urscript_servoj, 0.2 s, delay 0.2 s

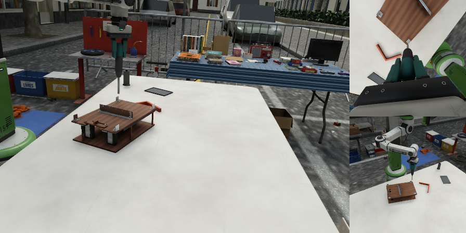R joints 78 83 -98 118 -99 87 94, 670 -116 1047, -1 0 -100, -80 -60 1, 33. Torso joints 545. Base. Camera 1051 -1332 1266, -9 93 -36, 99 13 7
servoj([1.3651, 1.4450, -1.7021, 2.0648, -1.7359, 1.5208, 1.6435])
rq_move(166)
set_torso([0.545])
set_base([0.000, 0.000, 0.0000])

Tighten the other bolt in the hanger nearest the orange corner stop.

servoj([1.3571, 1.4353, -1.7090, 2.0697, -1.7399, 1.5169, 1.6573])
rq_move(255)
